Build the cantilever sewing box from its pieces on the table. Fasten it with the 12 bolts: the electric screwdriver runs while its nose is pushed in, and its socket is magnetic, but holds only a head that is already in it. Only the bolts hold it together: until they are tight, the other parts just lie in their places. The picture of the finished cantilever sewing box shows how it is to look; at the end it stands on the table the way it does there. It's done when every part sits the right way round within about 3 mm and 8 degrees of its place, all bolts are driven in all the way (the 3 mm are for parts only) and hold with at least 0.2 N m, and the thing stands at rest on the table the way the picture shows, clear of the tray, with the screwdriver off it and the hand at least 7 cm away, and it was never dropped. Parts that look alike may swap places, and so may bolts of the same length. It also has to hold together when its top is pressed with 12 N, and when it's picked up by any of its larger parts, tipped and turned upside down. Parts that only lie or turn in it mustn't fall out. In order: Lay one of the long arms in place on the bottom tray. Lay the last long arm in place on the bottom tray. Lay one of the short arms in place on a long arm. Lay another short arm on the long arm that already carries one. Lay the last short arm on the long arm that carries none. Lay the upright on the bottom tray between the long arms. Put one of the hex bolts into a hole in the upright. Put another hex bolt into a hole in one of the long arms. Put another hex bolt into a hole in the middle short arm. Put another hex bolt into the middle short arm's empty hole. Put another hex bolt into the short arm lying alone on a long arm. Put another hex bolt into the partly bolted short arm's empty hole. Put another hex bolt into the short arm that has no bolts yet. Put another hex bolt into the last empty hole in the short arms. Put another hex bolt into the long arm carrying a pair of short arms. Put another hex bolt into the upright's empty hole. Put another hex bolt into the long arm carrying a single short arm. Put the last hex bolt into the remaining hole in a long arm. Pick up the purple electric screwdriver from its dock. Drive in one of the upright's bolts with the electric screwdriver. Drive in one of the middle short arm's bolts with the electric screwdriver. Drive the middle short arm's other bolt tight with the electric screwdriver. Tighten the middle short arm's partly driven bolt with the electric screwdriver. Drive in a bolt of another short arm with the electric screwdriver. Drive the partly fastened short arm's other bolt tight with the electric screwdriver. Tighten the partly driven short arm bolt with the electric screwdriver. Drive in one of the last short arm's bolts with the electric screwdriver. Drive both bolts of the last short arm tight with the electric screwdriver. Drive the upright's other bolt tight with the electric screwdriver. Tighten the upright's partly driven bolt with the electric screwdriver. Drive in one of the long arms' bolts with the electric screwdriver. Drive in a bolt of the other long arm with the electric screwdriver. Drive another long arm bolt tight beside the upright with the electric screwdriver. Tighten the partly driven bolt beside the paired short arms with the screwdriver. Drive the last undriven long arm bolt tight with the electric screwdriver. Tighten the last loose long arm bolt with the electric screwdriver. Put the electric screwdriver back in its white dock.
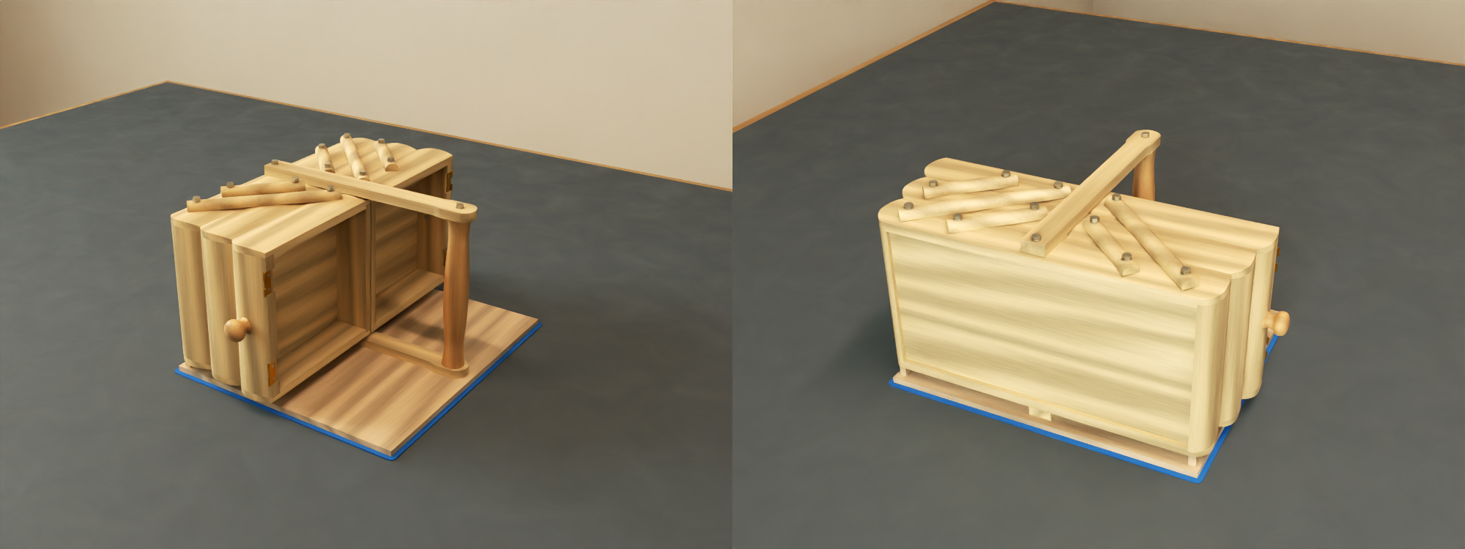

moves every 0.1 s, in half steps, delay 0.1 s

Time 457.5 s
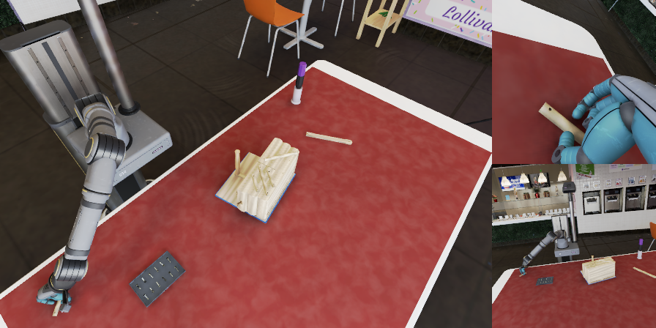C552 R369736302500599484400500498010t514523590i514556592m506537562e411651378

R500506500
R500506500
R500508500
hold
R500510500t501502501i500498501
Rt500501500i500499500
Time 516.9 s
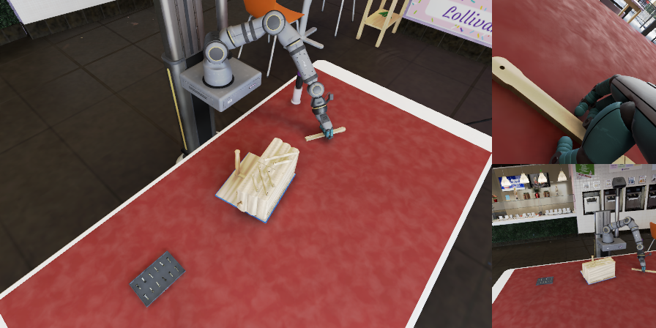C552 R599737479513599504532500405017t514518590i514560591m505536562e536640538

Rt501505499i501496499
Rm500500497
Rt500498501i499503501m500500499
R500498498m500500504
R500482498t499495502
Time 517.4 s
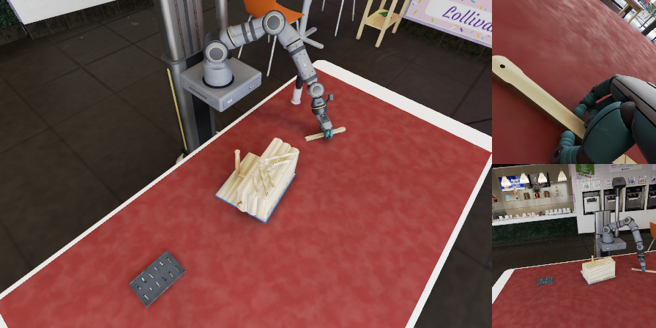C552 R599737479513599505532500405011t514522589i515556591m505537558e536640539

R499462498i500503501
R493434496t500498501
R487412495t500501500i500501500
R481394493i500499500
R477384493i500499500
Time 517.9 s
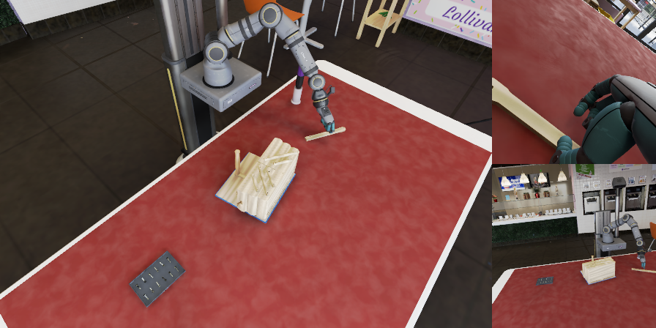C552 R598724479514599504532500405017t514519591i514560592m506536563e532633538

R477388493
R481400495
R487422495
R491440496
R495464495
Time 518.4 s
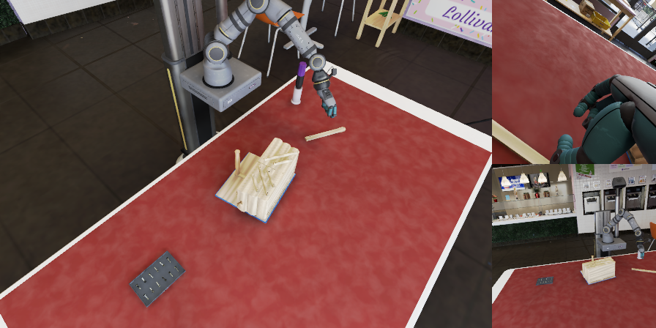C552 R594702478514599504532500405015t514520591i514559592m506536563e520618538

hold
hold
hold
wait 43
B500502500
B500508500
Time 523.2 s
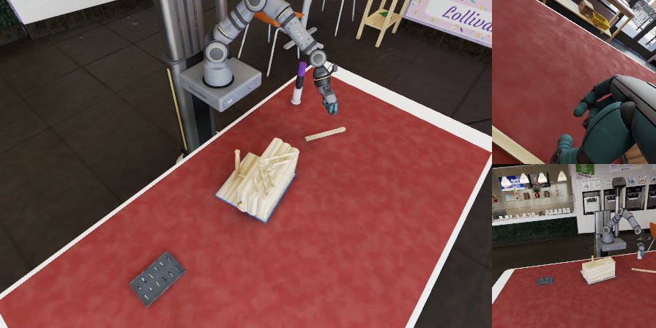C552 R593699477513599504532500405015t514520591i514559592m506536563e518616537

B500517500
B500527501
B500537501
B500545501
B500553501
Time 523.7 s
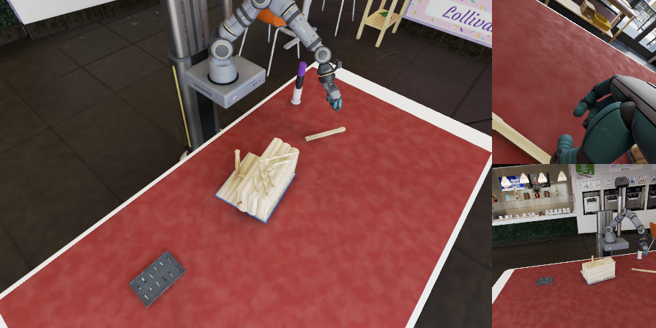C552 R600699485514599505532500405015t514520591i514559592m506536563e525616545

B500559501
B500565501
B499568501
B499571501
B500572502
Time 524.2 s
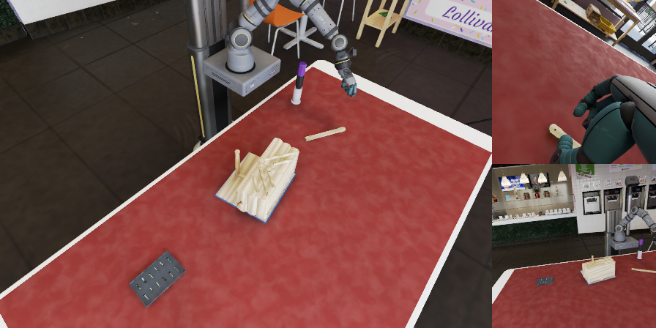C552 R622699509513599505532500405015t514520591i514559592m506536563e546616569

B500572502
B500570501
B500566501
B500561501
B500555501
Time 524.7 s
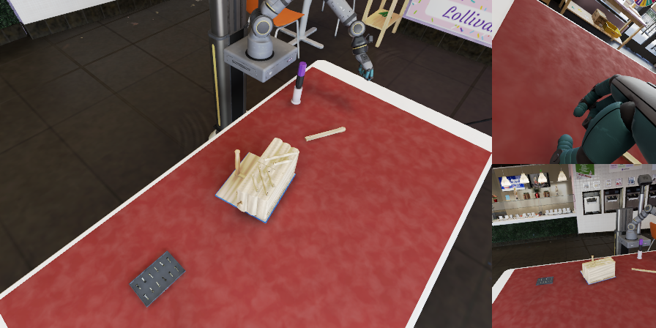C552 R647699537513599504533500406015t514520591i514559592m506536563e571616596

B500549501
B500541501
B499532501
B500522500
B500512500
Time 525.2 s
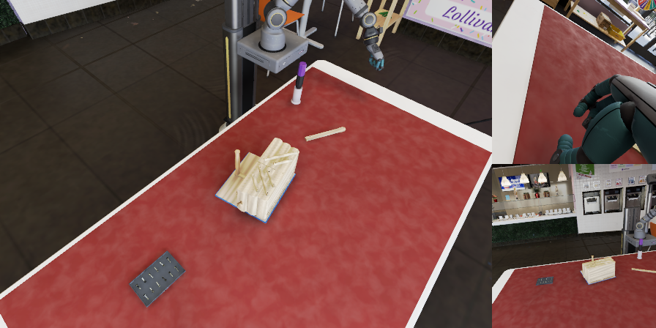C552 R663699556513599505533500406015t514520591i514559592m506536563e587616614

hold
hold
hold
hold
hold
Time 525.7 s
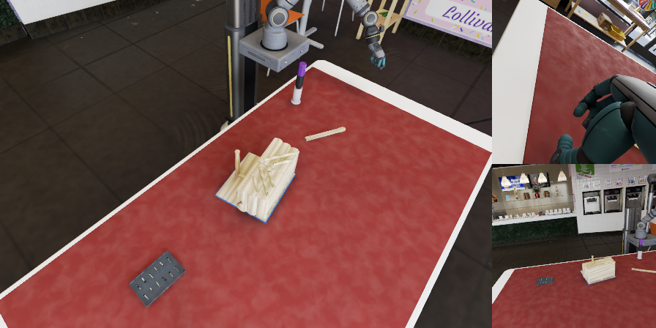C552 R664699557513599505533500406015t514520591i514559592m506536563e589616617

hold
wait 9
R497496495
R489484487500502498500
R475474474
R455476454501502496500
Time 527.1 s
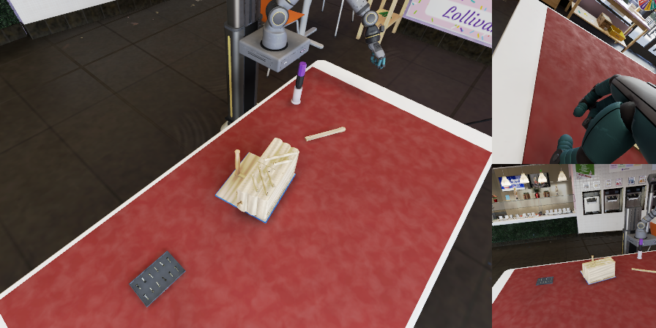C552 R664698557514599505533500406015t514520591i514559592m506536563e588616616

R435486435503500495500t500498500i500502500
R420498419504500493500
R412506411504500493500
R407514408501500494500
R403520407501500494500
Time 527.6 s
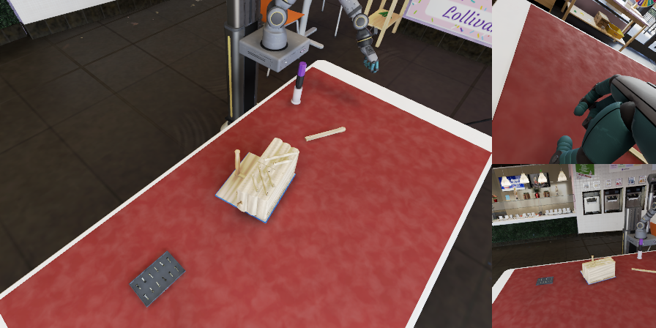C552 R650696543518598506532500405018t514518591i514561592m506536563e580611609

R402522409501500494500
R404524409502500492500
R409526408
R409530407503500495500
R409532408503500495500
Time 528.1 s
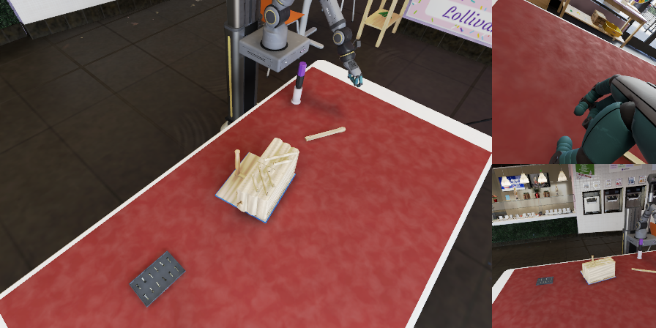C552 R629701523523597508533500406018t514518591i514561592m506536563e569609592

R407532408504500493500
R408532412502500492500
R408534410502500492500
R412536413502500492500
R412540411502500492500
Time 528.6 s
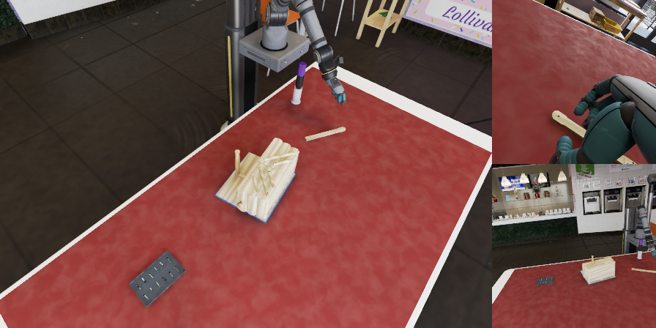C552 R609709503527596510533501406018t514518591i514561592m506536563e551617573

R412542413502500492500
R412546411501500494500
R415548416501500494500
R422552422501500494500
R431554434501500494500
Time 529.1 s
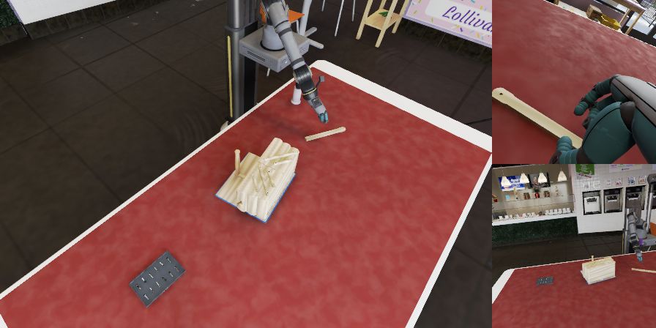C552 R590718483532594512534501406018t514518591i514561592m506536563e534634561

R446552448501500494500
R465546465
R482536479
R494522490
hold
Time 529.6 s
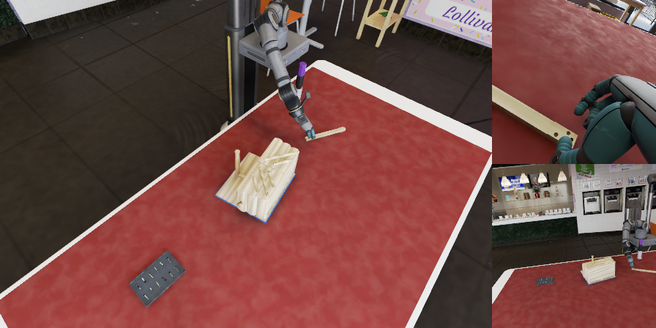C552 R578729472535593514534501406018t514518591i514561592m506536563e529651555

hold
hold
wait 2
R500500500
R500510500
R502520500498500500500
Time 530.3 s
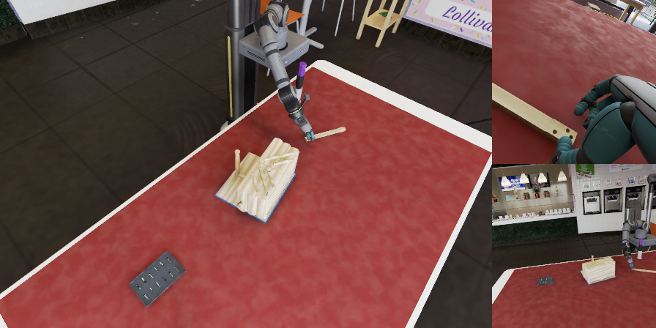C552 R578731472535593513534501406018t514518591i514561592m506536563e529652555

R502526500
R502524500
R500516500
hold
hold
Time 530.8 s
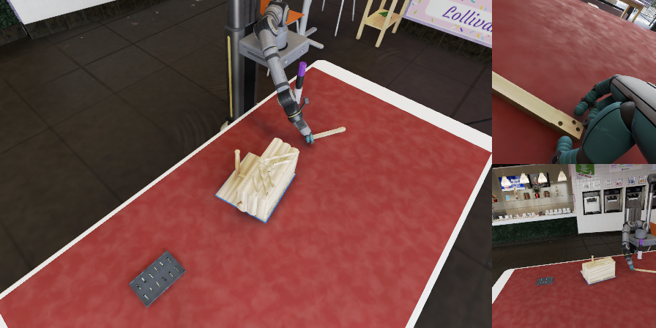C552 R578735472535593513534500406018t514518591i514561592m506536563e529655554

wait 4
R500500500
R500504500
hold
R502506500
R502506499
R502506500
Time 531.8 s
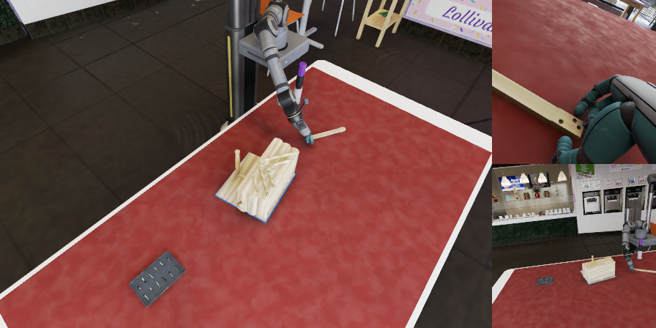C552 R578736472535593512534500406018t514518591i514561592m506536563e529656554

R502508500
Rt500502500i500498500
R502506500i500499500
Rt500504499i500496499m500500498
R502504500m500500497
hold
Rt500503500i500498500m500500497
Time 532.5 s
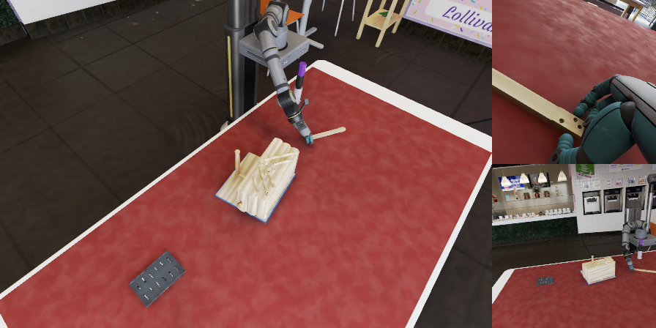C552 R578737472535593513534500406014t515521589i514557590m506537560e529656554

Rm500500497
R500504500t500503500
Ri500498500m500500497
R500506500t499503500
Ri500498500
R502504500i500498500m500501499
Rt499502500
Ri500498500
Rt500502500
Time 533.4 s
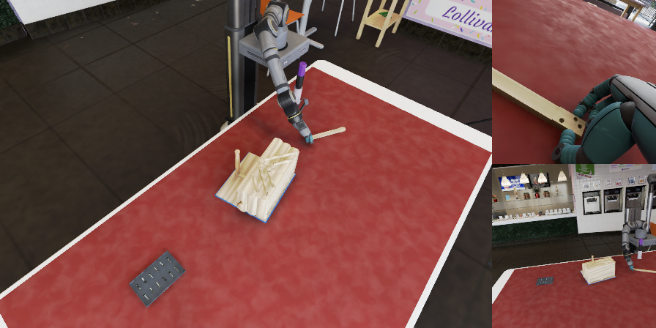C552 R578737471535593512534500406008t515525589i515554590m506537555e529656554

Rt500502500
Rt500502500i500498500
hold
Rt500502500
hold
Rt500503500i500498500
hold
Re509496498
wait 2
Ri501497499
